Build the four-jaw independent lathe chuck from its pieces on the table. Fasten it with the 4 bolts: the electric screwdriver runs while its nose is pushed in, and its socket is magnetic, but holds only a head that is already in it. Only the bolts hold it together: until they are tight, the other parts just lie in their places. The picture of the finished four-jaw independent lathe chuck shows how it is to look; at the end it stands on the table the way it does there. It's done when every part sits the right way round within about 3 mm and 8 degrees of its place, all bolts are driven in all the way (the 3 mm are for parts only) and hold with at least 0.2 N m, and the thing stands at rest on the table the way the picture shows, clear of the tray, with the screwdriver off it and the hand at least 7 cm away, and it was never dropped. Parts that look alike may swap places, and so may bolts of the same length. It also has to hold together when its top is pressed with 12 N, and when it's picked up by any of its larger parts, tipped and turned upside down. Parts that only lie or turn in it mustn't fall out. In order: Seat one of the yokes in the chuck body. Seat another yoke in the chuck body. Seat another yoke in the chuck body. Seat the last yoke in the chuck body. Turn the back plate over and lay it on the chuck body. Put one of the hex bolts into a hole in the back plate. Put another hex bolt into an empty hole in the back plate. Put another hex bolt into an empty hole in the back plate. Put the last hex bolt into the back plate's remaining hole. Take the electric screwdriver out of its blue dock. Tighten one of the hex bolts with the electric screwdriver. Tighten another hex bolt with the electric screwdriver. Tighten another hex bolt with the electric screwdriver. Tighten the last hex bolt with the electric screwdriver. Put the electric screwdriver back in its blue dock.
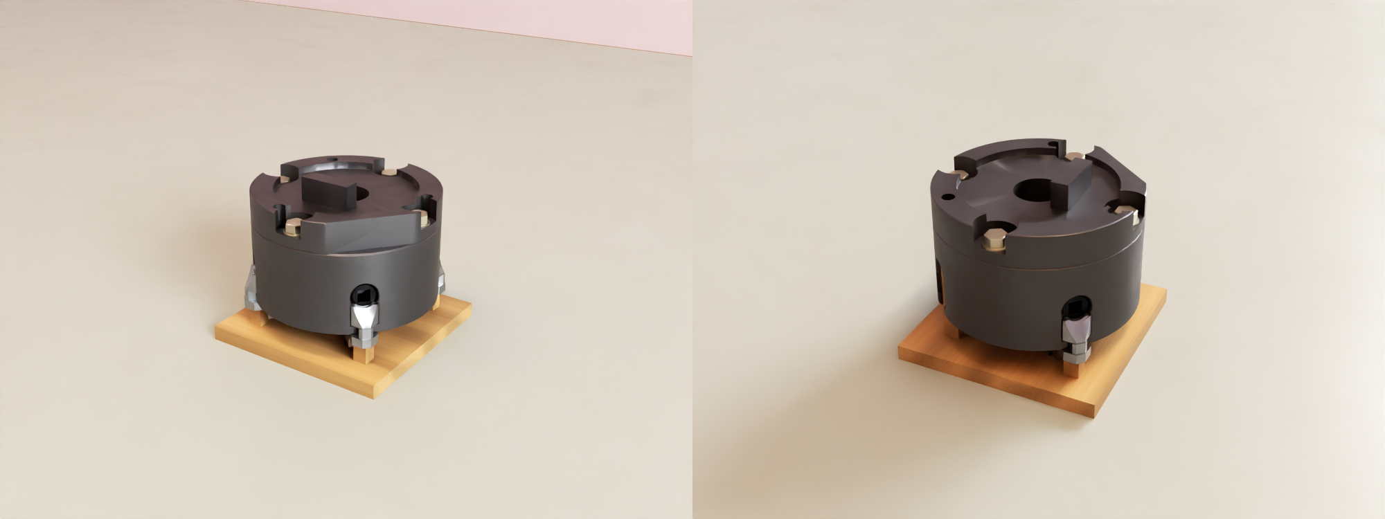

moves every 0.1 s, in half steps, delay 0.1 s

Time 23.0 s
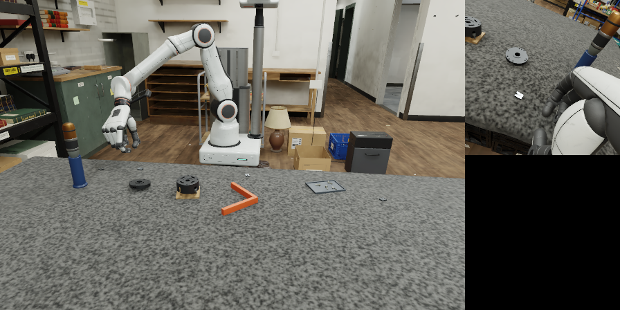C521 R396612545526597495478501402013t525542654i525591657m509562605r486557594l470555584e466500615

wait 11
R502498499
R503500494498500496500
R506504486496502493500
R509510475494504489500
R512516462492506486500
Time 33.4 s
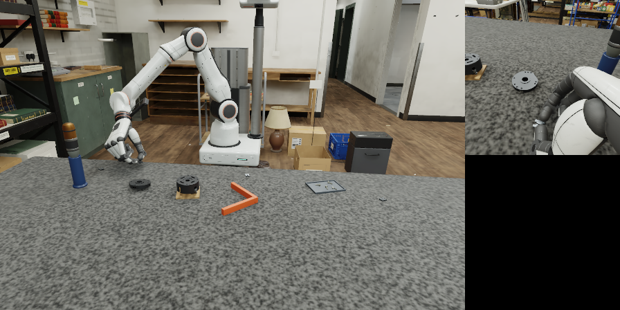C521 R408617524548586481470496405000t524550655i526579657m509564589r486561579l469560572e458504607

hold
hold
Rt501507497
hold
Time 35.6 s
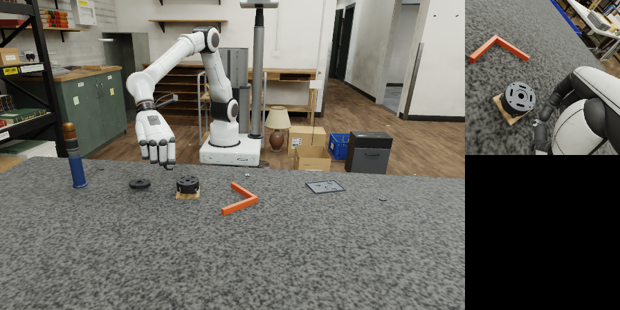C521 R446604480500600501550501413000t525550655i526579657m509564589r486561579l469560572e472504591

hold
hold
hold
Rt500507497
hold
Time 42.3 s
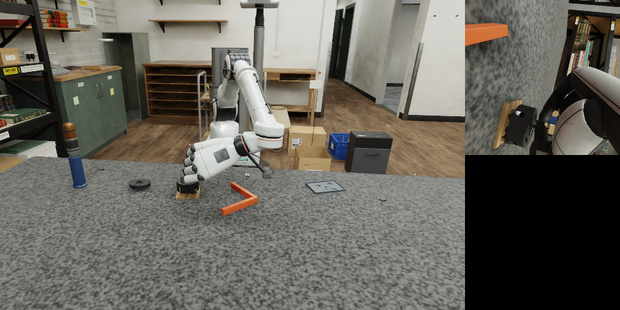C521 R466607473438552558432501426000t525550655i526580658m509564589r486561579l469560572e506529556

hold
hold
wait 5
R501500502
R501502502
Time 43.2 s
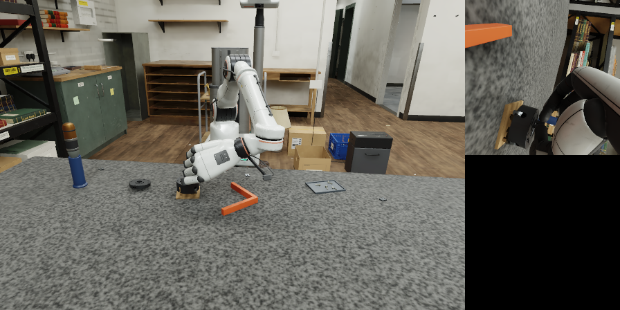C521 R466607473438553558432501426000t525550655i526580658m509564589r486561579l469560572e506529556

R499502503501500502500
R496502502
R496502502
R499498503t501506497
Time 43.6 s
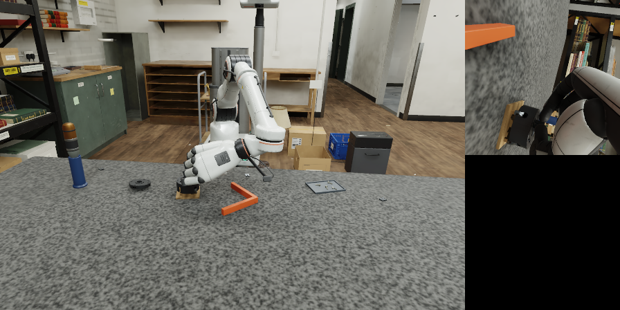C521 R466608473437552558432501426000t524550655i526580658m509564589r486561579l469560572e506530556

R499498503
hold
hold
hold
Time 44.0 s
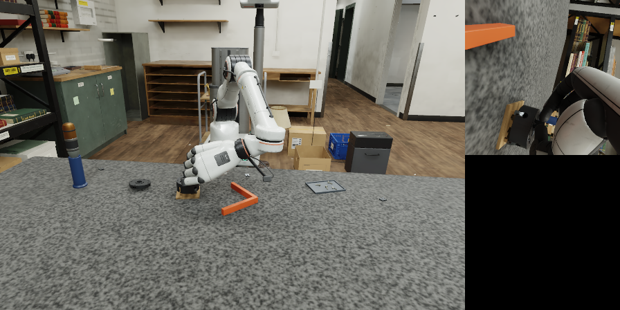C521 R466608473437552558432501426000t524550655i526579658m509564589r486561579l469560572e506530556

hold
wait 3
R496500502t501503499i501496498
Rt500501500i500499500
Rt500499500i500501500
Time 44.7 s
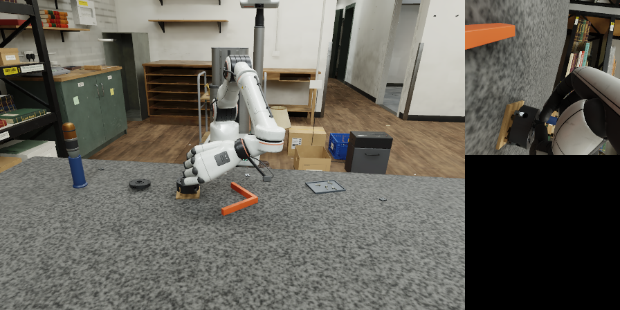C521 R466608473437552558432501426000t525550655i526579657m509564589r486561579l469560572e506530556

R499498503t500498500i500502500
Rt500497500i500503500
Rt500499500i499504500m500499505r500499502l500499502
Rt500502499i500502499m500499508r500497509l501497507
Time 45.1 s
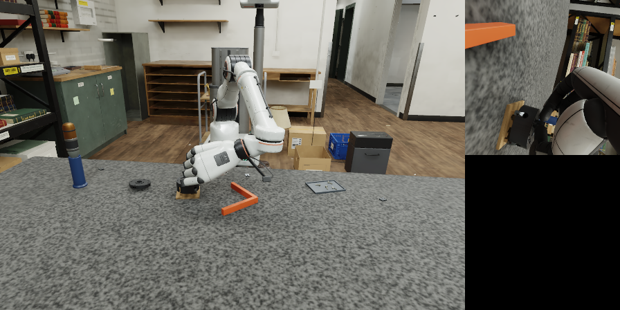C521 R466608473437552558432501426004t524548655i526582658m509564589r486561579l469560572e506530556

Ri500501499m500499508r500498506l501498505
Rt500497500i500504499r500496506l501498508
Rt500495500i499505500m500500503r500497505l501499506
Rm500500503
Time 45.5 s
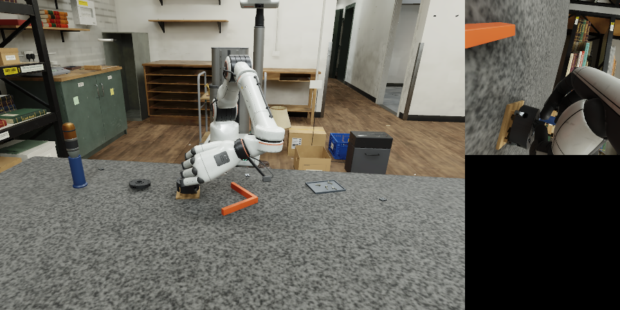C521 R466608473437552558432501426003t525549654i526584657m509563597r486558587l469557578e506530556

Rm500500503r500500503
Rm500500503r500501502l500499502
Rm500500503r500501502
R499498503496500497500m500500503r500501502
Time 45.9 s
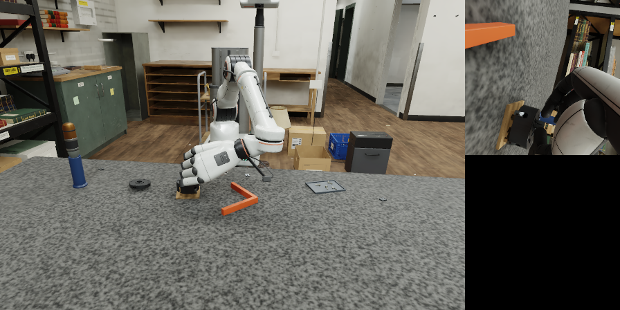C521 R466608473437552558432501426010t524545654i525589657m509562602r486556592l469555585e506530556

R498498505489498492500m499500503
R497496506482498487500
R494494510476498481500m500500502
R492494511470496478500
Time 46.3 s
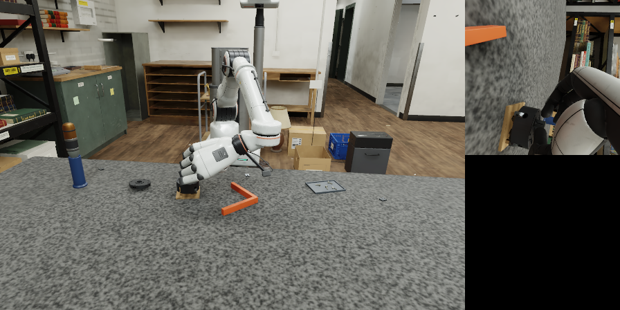C521 R466608474441561552433499426010t524545654i525589657m509562604r486557593l469555585e505526559

R492494511466496475500m500500501
R494496510470498478500
R495496507476498481500
R497496506484498488500
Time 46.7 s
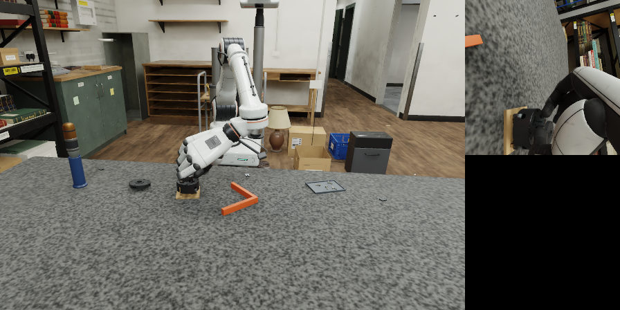C521 R465609475452581534434493425010t524545654i525589657m509562605r486557593l469555585e499513573

hold
hold
R498498501
hold
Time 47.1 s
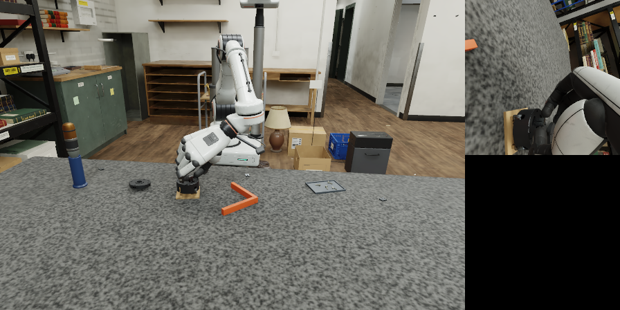C521 R465609475454583532434493425010t524545654i525589657m509562605r486557593l469555585e498511575

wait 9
R496498502t500503500i501496500
Rt500505500i501495500
Ri501494499
Rt500503500i500494499
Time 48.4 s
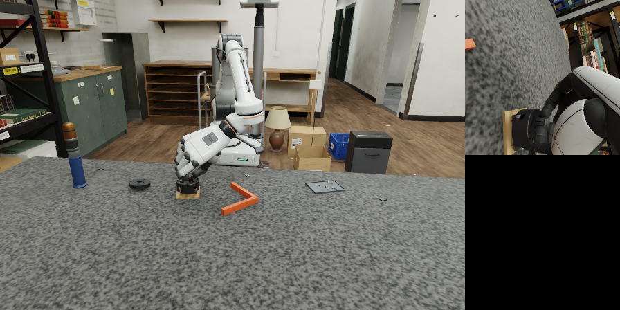C521 R464609475454583532434493425003t525549654i526584657m509562605r486557593l469555585e498511575

Rt500502500i500495500
Rt500498500i499500500
Rt501504498i501495497m500500498r500500499l501501498
Rt501510495i502490494m500500495r500500496l501501496
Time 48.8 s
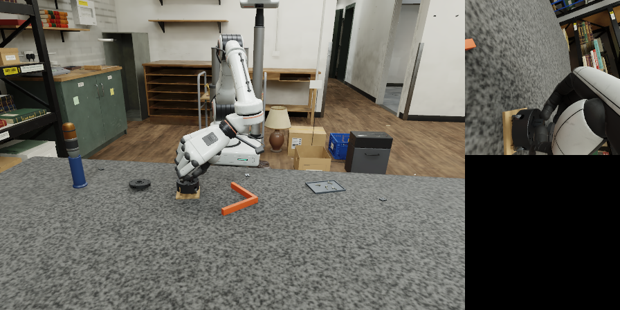C521 R464609475454583532434493425002t525549654i526582656m509562605r486557593l470555585e498511575

Rt502514493i503486492
Ri502488494m500500495r500500496l501501496
Rt501514494i502487494m500500496r500500496l501501496
Rm500500496r500501496
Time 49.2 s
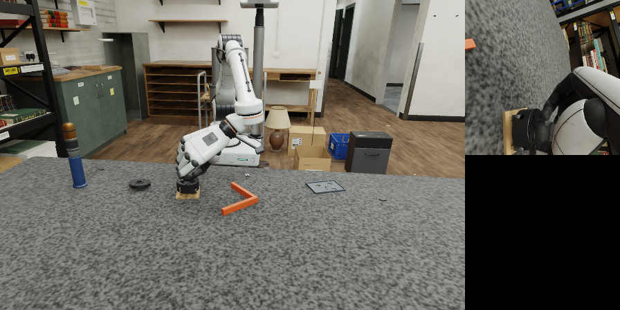C521 R464609475454583532434493425000t525551653i526580655m509562598r486557588l470557579e498511575

Rm500500496r500501496l500501497
Rt502514494m500500496r500501496l500501497
Rm500500496r500501496l500501497
Rm500500496r500501496l500501497
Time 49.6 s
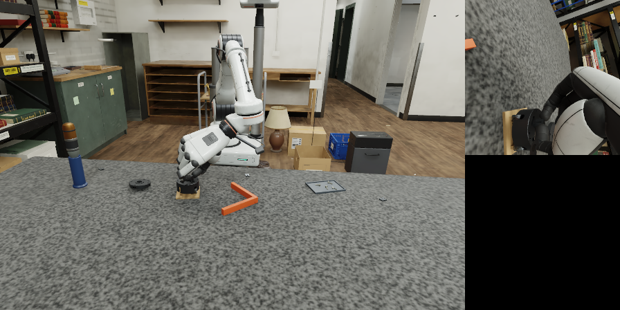C521 R464609475454583532434493425000t524551654i526580656m509562594r486558584l470558576e498511575

Rm500501497l500501497
Rm500501497r499502498
R500498500503502505500m500502498l500501499
R502498499509502513500r499502499
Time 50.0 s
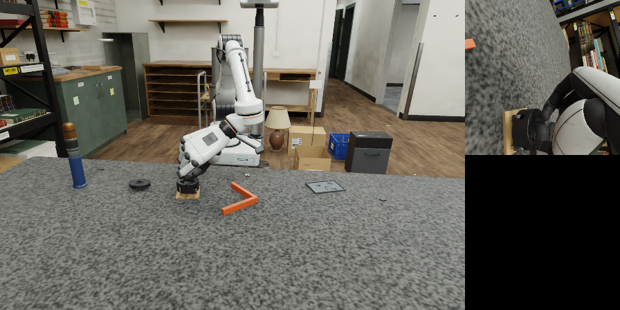C521 R464609475453582533434492425000t524551654i526580656m509563589r486560580l469559572e499512574

R504498495516502521500
R504498495519500524500
R504500495520500525500
R504502495519500524500
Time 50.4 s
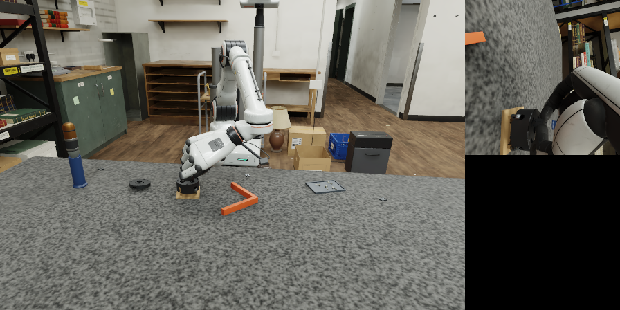C521 R465608474443571541435491425000t524551654i526580656m509564589r486560580l469560572e502517568

R503502496518500520500
R502500499512500514500
R501500502506500508500
hold
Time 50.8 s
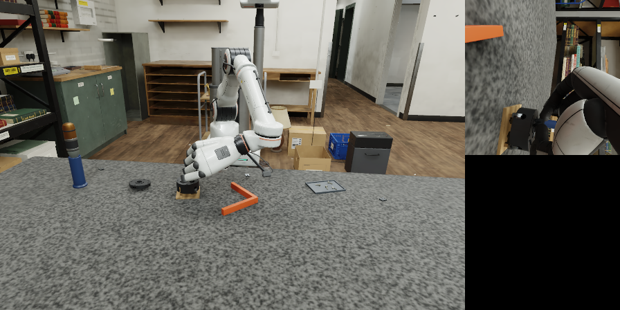C521 R465608473434558548436491424000t524551654i526580656m509564589r486560580l469560572e506524561

hold
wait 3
R498500501
R500502500
R499502498
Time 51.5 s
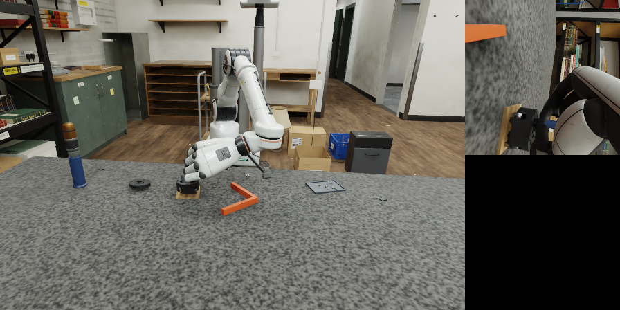C521 R465608473434557548436491424000t524551654i526580656m509564589r486560580l469560572e506524561

hold
R501500502t503514494i503487493
hold
R502498504
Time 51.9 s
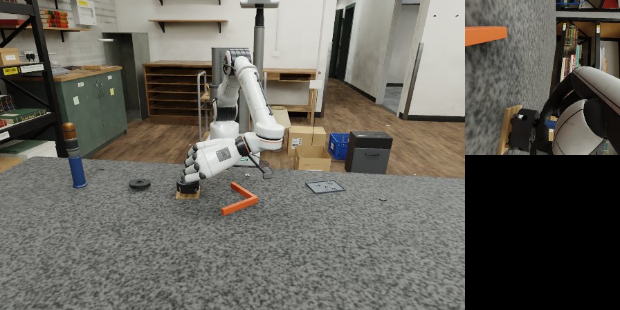C521 R466608473434557548436491424000t524551654i527580656m509564589r486560580l469560572e506525560

R502498504
R500498500
R499500498499500498500i501487493
R496500497497500495500
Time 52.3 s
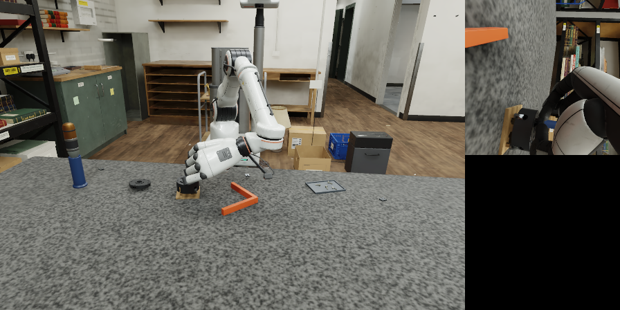C521 R466608473434558548436491424000t524552654i527580656m509564589r486560580l469560572e506525560

R497498499493500490500
R496496502488500486500
R496498505484500483500
R494498506481500481500
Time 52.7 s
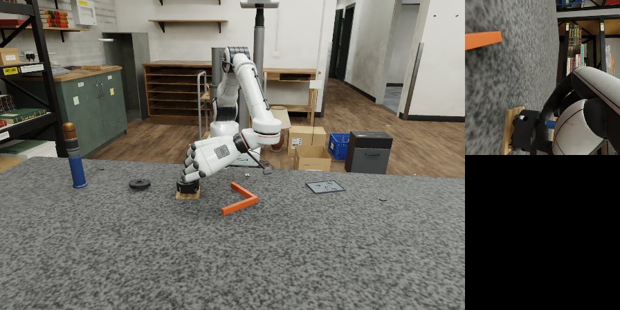C521 R466609473440567544435491424000t524551654i526579656m509564589r486560580l469560572e504521564

R494498506480500479500
R494496506482500478500
R493498504482500478500
R493500504480500479500
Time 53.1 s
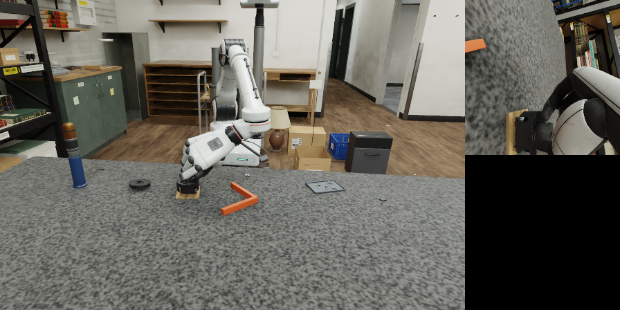C521 R466610473450579535434492425000t524551654i526579656m509564589r486560580l469560572e501515570

R491500505483500482500
R494500506488500486500
R496500505492500493500
R496500505496502497500
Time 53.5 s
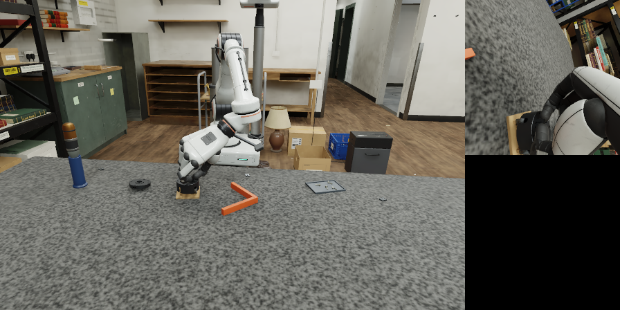C521 R465610474460588526433491426000t524551653i526579656m509564589r486560580l469560572e497510577

R496502505
R496502505505500504500
R496500502507500510500
R500500500511500512500
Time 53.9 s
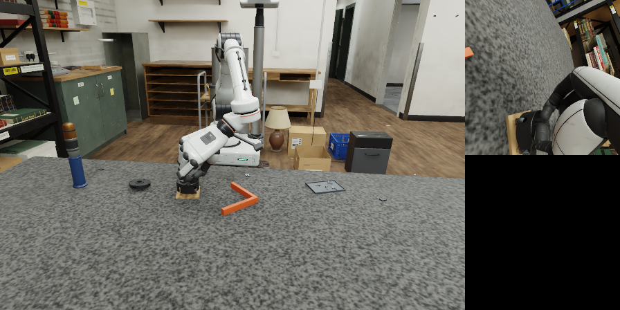C521 R465610474458586528433491426000t524551653i526579656m509564589r486560580l469560572e498510576

R502500499510500510500
hold
R500502500
hold
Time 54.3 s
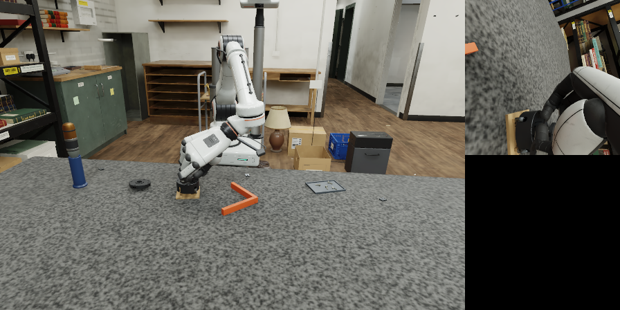C521 R465610474454583531433491426000t524551653i526579656m509564589r486560580l469560572e499512574

hold
hold
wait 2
R497500504501498502500t504514494
R498500505501496502500
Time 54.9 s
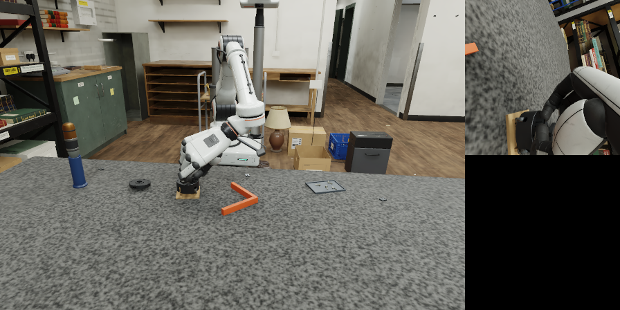C521 R465610474454583531434491425000t524551653i526579656m509564589r486560580l469560572e499512574

R497500506499494498500
R494500506497492495500
R494500506497500495500
R496500505495508496500
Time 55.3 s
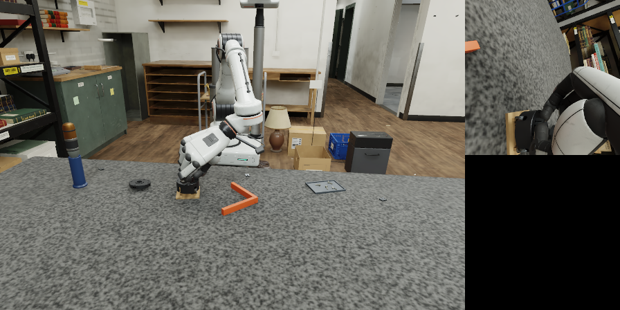C521 R465610474455585528436492424000t526551653i526579656m509564589r486560580l469560572e498510577

R498502501499512498500t502513494
R500500500505514504500
R502500499506508506500
R503502501505498504500
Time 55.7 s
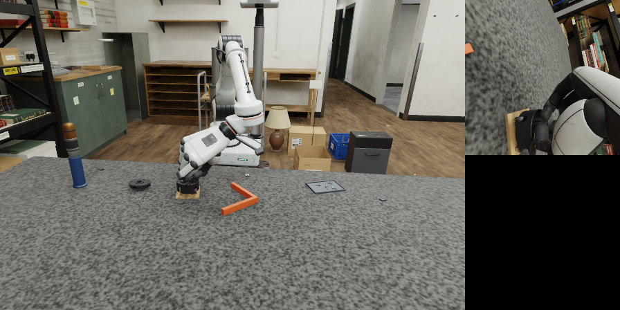C521 R465610474456584532430491429000t525551653i526579655m509564589r486560580l469560572e499513573

R503500501505490504500
R503498501503488505500
R500498500501494502500
R496500502499502498500
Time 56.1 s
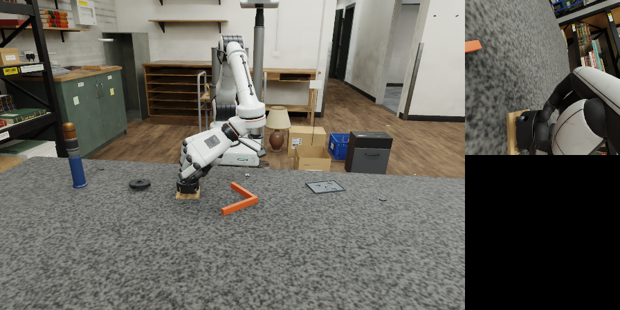C521 R465610474452582531435491424000t525551653i526579656m509564589r486560580l469560572e499512574

R496500502498506496500
R497502504
hold
hold
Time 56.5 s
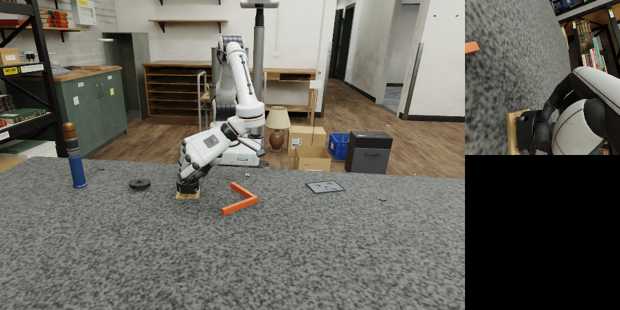C521 R465610474454583532433492426000t525551653i526579656m509564589r486560580l469560572e499512574

Rt502513495
hold
hold
Rt502511495i502489494
Rt501505498i501495498
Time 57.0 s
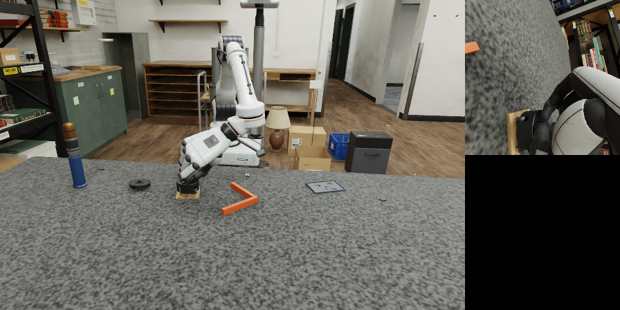C521 R465610474454583532433492426000t525551653i526579656m509564589r486560580l469560572e499512573

Rt500499500i500500501
Ri500501500
R499500503i500499500
Ri500500499
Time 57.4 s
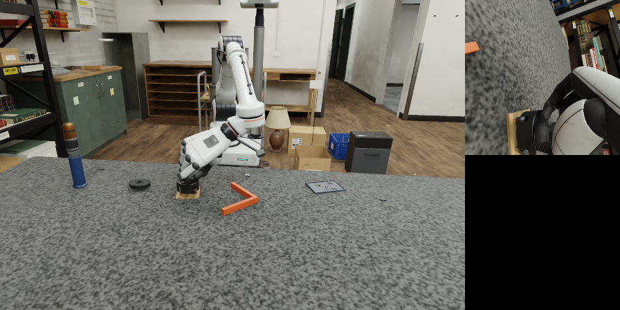C521 R465610474454583532433492426002t524550653i526581656m509564589r486560580l469560572e499512573

Rt501498500i500502499
hold
Rt501497500
hold
